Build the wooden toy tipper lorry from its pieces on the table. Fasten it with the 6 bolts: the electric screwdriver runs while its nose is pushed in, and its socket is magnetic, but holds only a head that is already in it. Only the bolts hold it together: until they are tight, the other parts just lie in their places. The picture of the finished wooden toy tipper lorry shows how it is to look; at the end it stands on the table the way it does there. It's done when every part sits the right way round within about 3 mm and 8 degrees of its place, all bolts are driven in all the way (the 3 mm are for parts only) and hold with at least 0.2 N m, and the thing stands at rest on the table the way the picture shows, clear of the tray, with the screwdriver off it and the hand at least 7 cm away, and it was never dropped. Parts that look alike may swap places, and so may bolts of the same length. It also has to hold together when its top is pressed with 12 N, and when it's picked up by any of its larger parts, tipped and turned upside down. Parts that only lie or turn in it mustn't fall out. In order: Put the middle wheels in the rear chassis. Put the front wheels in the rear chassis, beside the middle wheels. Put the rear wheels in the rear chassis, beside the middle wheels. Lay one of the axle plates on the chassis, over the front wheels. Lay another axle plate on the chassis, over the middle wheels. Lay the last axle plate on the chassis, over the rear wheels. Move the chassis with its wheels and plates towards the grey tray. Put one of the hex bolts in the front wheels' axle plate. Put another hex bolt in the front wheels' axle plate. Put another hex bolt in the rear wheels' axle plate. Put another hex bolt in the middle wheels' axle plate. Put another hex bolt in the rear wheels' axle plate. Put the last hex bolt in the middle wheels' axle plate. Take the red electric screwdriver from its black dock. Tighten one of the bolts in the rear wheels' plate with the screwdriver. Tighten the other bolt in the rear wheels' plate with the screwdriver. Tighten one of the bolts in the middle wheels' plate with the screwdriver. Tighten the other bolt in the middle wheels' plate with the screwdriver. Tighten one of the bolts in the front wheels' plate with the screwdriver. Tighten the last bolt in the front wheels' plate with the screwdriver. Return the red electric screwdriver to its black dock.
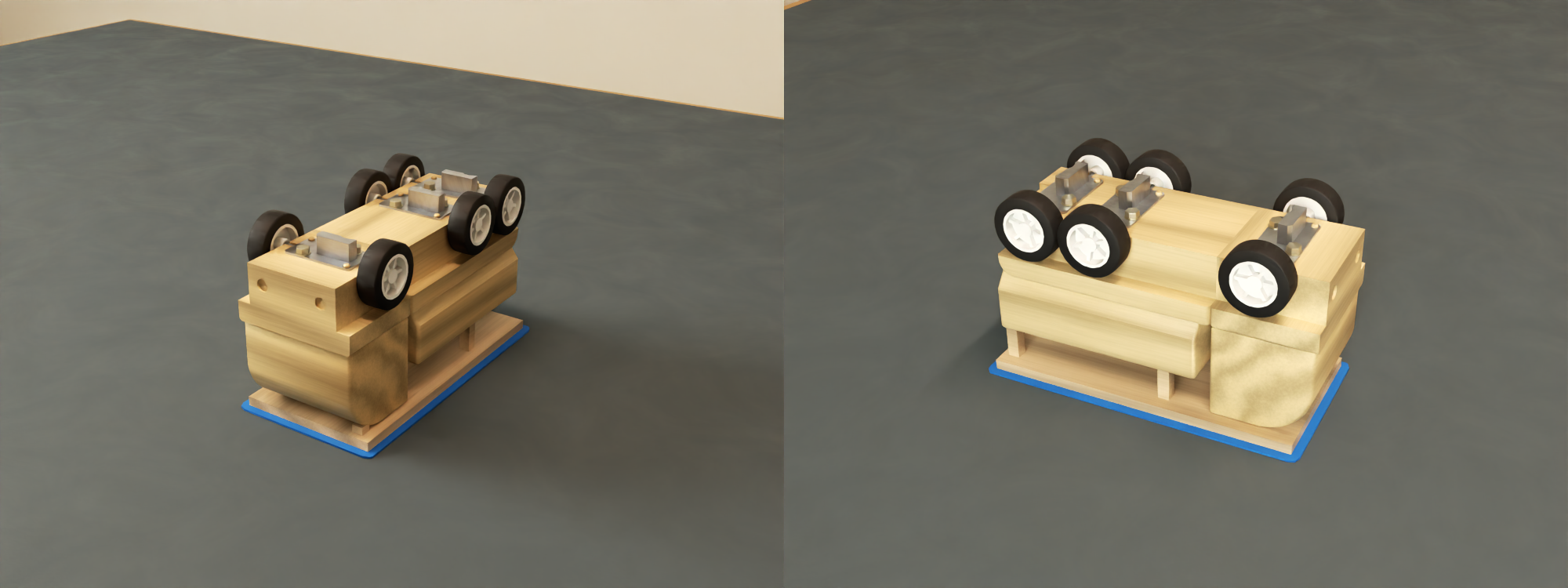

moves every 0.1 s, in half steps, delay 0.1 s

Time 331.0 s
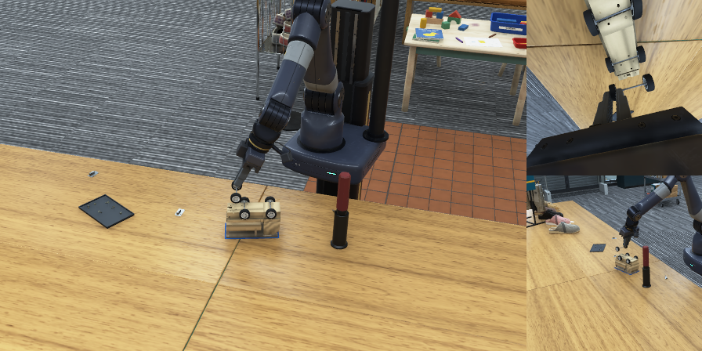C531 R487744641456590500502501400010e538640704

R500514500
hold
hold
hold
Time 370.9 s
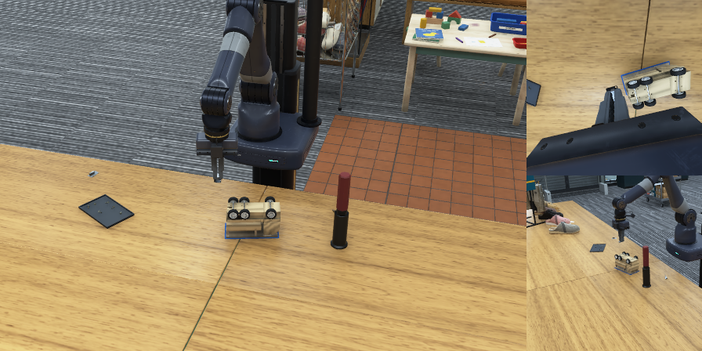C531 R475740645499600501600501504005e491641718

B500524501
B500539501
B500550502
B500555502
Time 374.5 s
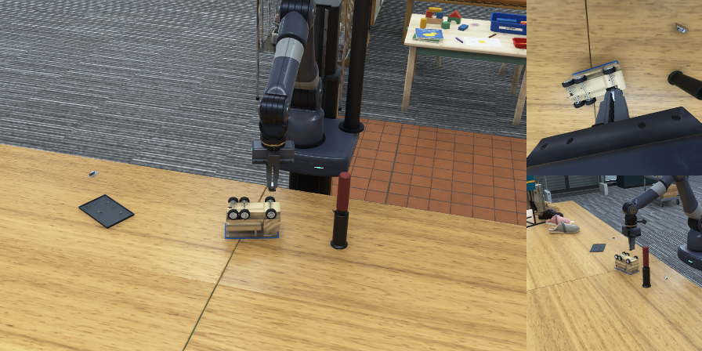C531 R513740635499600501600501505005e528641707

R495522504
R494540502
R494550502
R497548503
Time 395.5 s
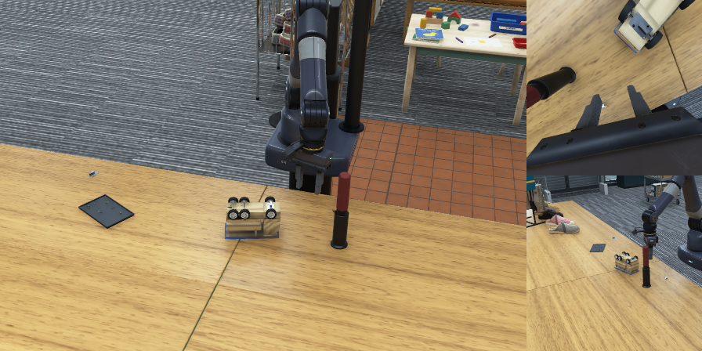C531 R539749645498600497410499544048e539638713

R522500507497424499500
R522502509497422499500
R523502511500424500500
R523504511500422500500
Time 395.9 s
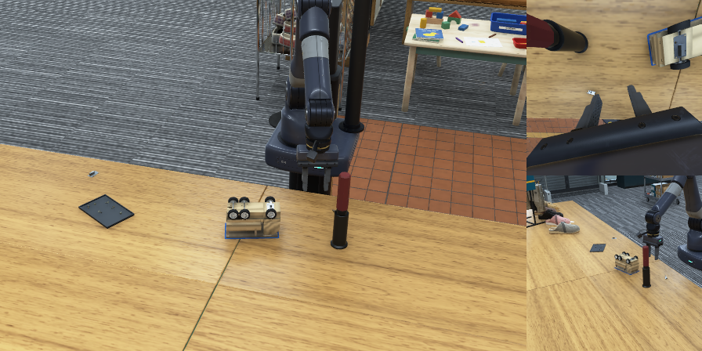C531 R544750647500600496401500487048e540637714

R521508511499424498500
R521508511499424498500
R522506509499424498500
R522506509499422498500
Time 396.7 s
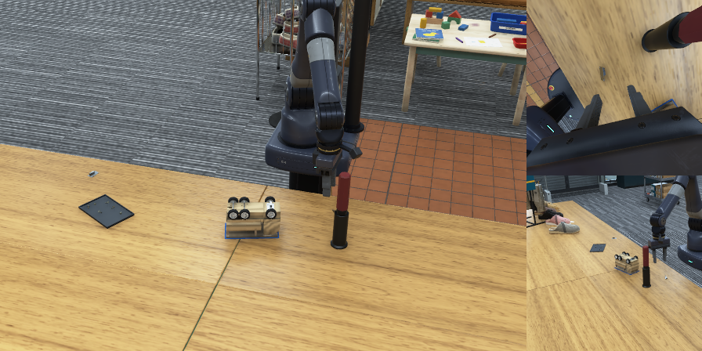C531 R554753650506600499474501403048e543638713

R520518507499424498500
R518520508499424498500
R514522508499424498500
R512528508500426500500
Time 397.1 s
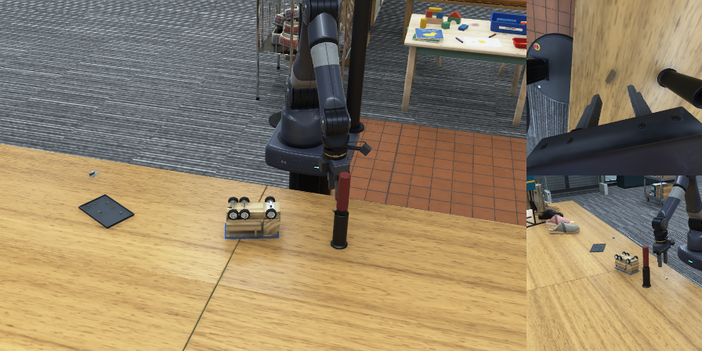C531 R558757652507600503526501403048e545639710

R509530507500430500500
R506530504499440498500
R503528501501450497500
R501524502500468500500
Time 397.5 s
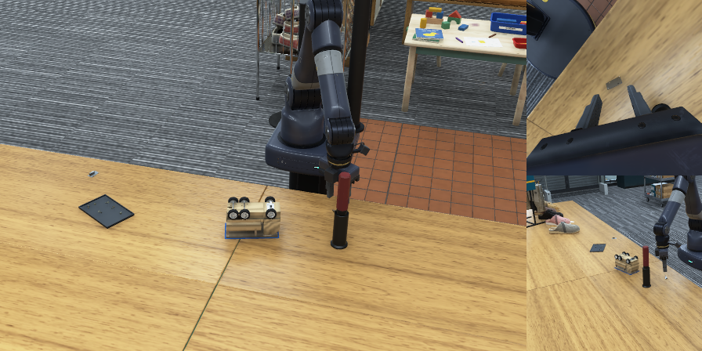C531 R561764653505600506576501435048e547642705

R498520501500484500500
R496512501500494500500
R498504501
hold
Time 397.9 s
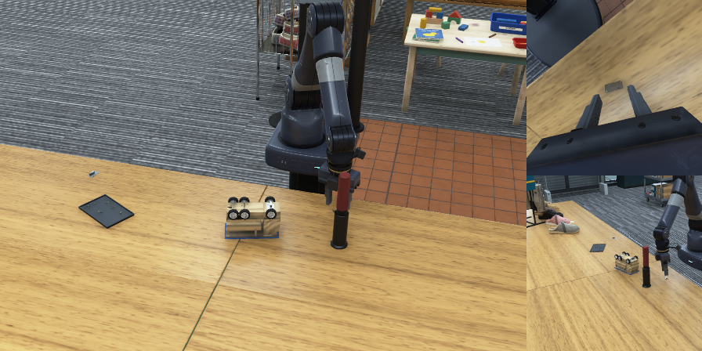C531 R561769653504600508585501448048e548645701

hold
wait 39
R500506504
R501518508
R502524506
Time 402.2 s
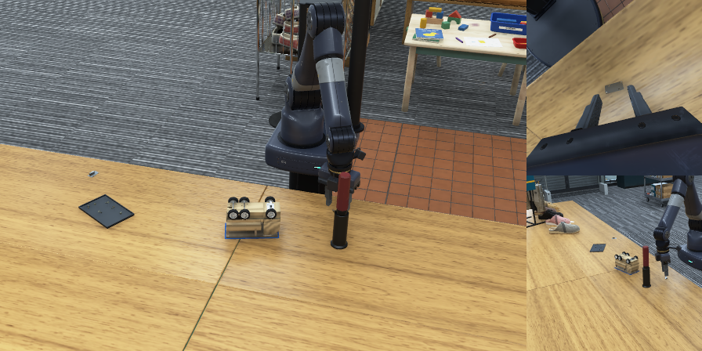C531 R561770654504600508585501448048e548645701

R501526504
R499518503
R499508503
hold
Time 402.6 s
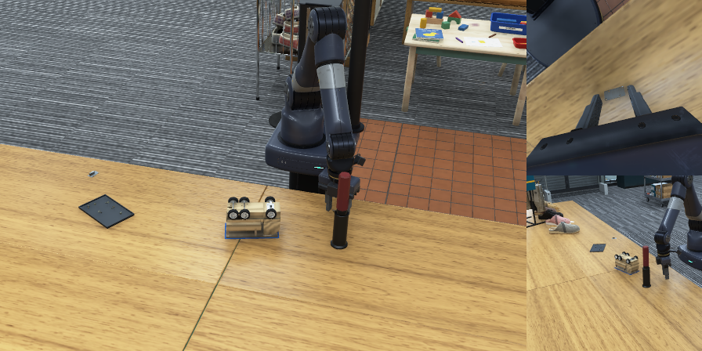C531 R561775654504600508585501448048e549647698

R498498501500500500460
R498498501500500500460
R498498501500500500460
R500500500500500500461
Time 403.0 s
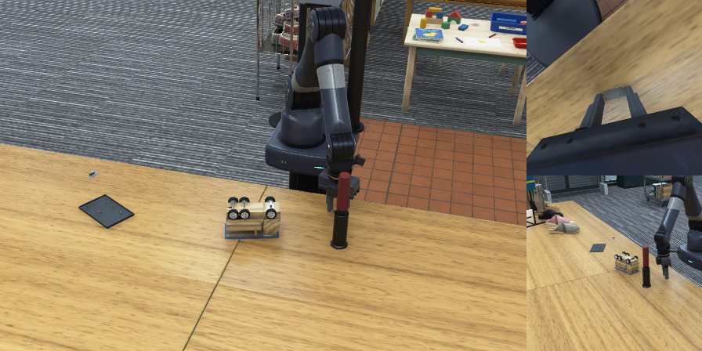C531 R561775654504600508585501448036e549647698

hold
hold
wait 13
R498496501494500502500
R497492499489500506500
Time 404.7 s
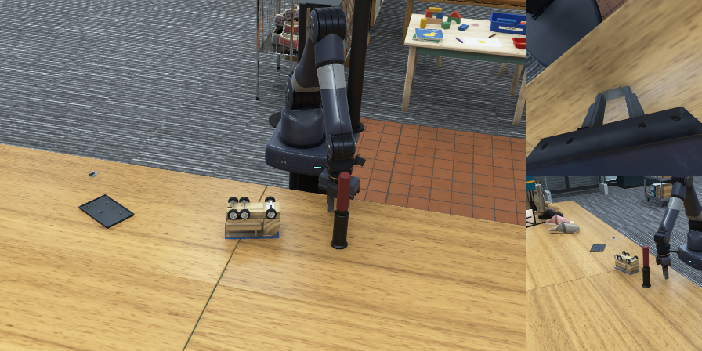C531 R561775654503600508585501448035e549647698

R497488499481500511500
R498486501470500518500
R501486502465500522500
R501490504463500522500
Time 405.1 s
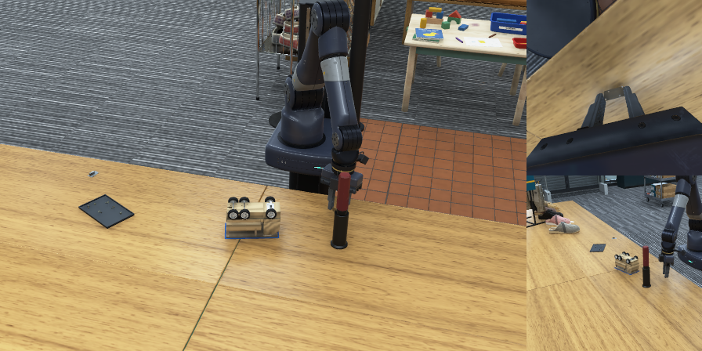C531 R561772654493599490585501448035e551644703

R500492504463500522500
R500494504464500522500
R499498503465500522500
R501500502464500522500
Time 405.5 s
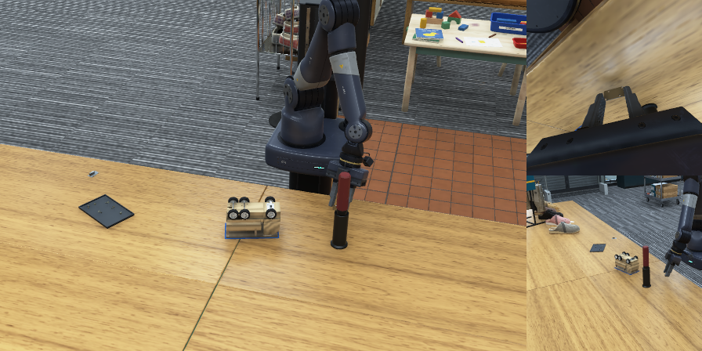C531 R561771654477590464585501448035e557642709

R501500502462500523500
R500502500453500528500
R501504497447500530500
R506506498450500527500
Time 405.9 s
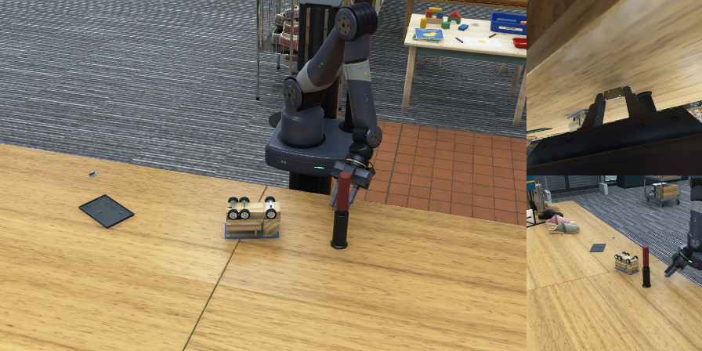C531 R562772654461568438585502448035e570648707

R504506500461500521500
R501508502473500514500
R498510501484500508500
R496506501491500505500
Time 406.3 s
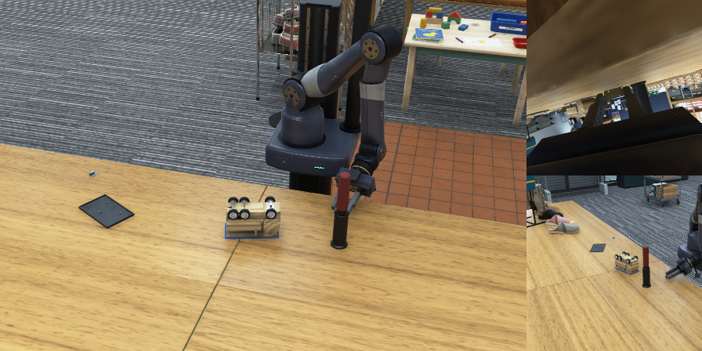C531 R563773654453544423585500448035e588662702

hold
hold
hold
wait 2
R500498500500500500514
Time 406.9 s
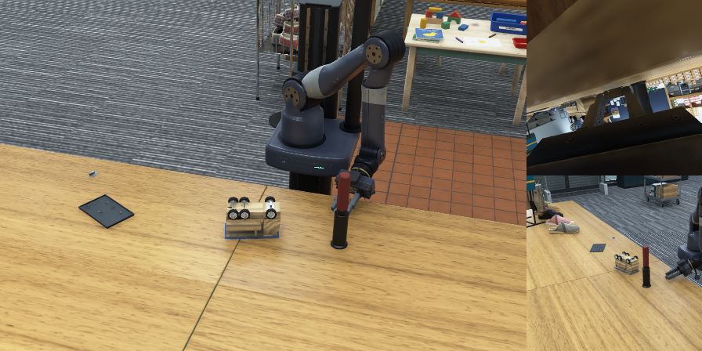C531 R563774654453542422585500448035e590665701

R500498500500500500513
R498500501
hold
hold
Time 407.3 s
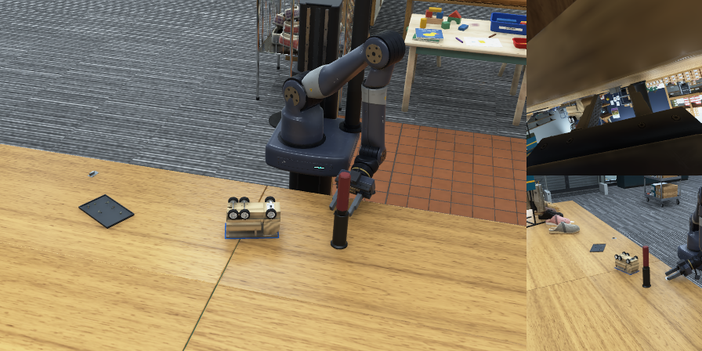C531 R563774654453542422585501448048e590665701

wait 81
R498494501501502497500
R498484501503504497500
R497480503507512495500
R493484505515526490500
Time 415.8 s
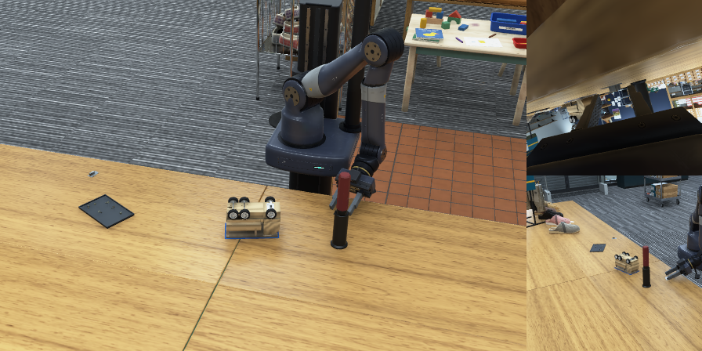C531 R563773654452542423585500447048e589663702

R489488506523542481500
R490490508526554473500
R493490509528558466500
R496490508526562460500
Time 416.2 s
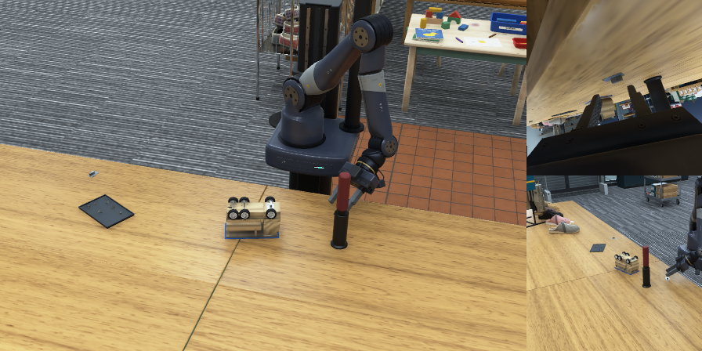C531 R561770656439560448565500424048e580654705

R500492506521564458469
R502494506515564456500
R501492504510564453500
R503492501506564453500
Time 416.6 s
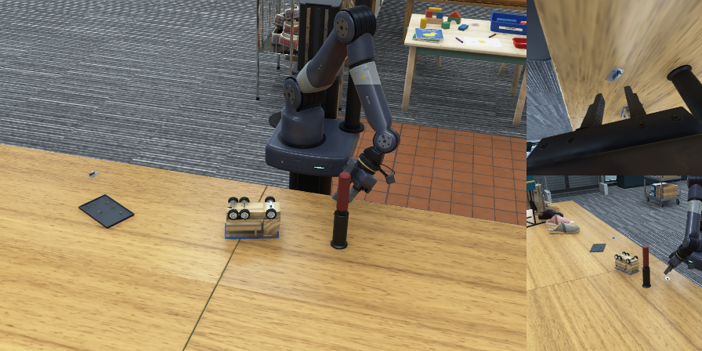C531 R561768657447584487523500403033e567648704

R507492497499562453500
R508492493494562455500
R507496491490558461500
R504506494487550466500
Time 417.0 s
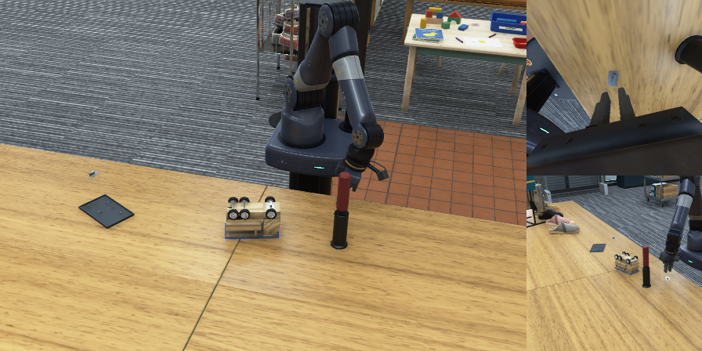C531 R562767656478597505475500403017e556645704

R503514497488536474500
R502518499492520486500
R502516499498510494500
R501506502499502498500
